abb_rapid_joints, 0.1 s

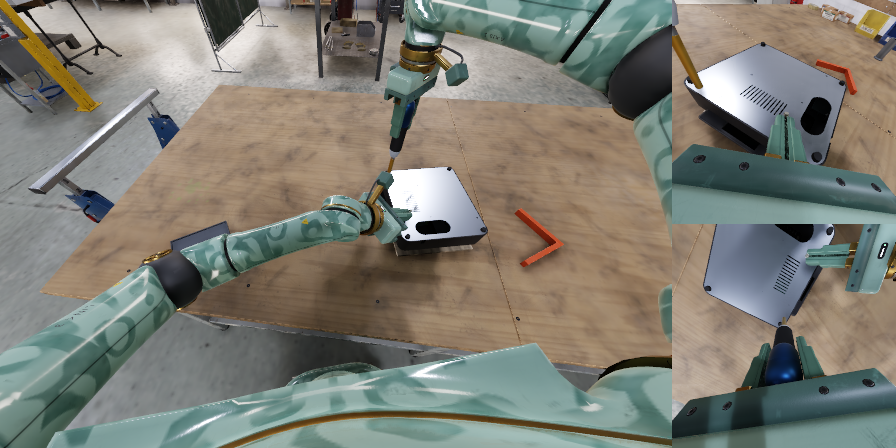R joints 111 33 -97 73 136 -112 39, 598 -224 237, -1 0 -100, -61 79 0, 35. L joints 61 3 -80 89 45 -42 -151, 459 -225 94, 29 -82 -49, -94 -34 0, 2. Torso joints 267. Base. Head -9 56. Camera 165 -10 530, 56 -9 -83, -15 -99 0
T_ROB_R: MoveAbsJ [111.1,32.5,-96.9,72.6,135.5,-112.5,38.6], vmax, fine, tool0;
T_ROB_R: g_MoveTo 34.6;
T_ROB_L: MoveAbsJ [60.6,2.5,-79.9,88.7,45.1,-41.5,-151.5], vmax, fine, tool0;
T_ROB_L: g_MoveTo 1.8;
Set_torso [267.1];
Set_base [0.0,0.0,0.0];
Set_head [-8.7,55.9];

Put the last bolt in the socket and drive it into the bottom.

T_ROB_R: MoveAbsJ [110.5,32.4,-97.0,72.3,135.3,-112.3,38.3], vmax, fine, tool0;
T_ROB_R: g_MoveTo 0.0;
T_ROB_L: MoveAbsJ [60.8,2.4,-80.2,88.1,45.7,-41.8,-151.6], vmax, fine, tool0;
T_ROB_L: g_MoveTo 0.0;
Set_base [0.0,0.1,0.0];
